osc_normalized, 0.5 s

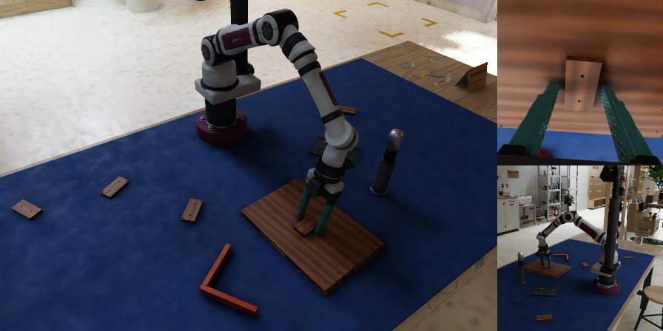R 498 -38 31, 3 -25 -97, 100 8 1, 52. Camera 923 -510 741, -63 42 -65, 55 83 1

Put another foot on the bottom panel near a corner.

[-0.099, 0.128, 0.135, 0.059, 0.007, 0.036, -0.29]
